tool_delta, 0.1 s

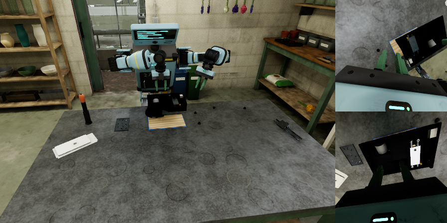R -44 565 1165, 1 100 -3, 99 0 14, 45. L 202 544 1138, -33 91 -25, -84 -17 51, 24. Base. Camera 1593, 0 54 84, 100 0 0

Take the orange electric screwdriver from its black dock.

R500500500 L500500500 B490471500
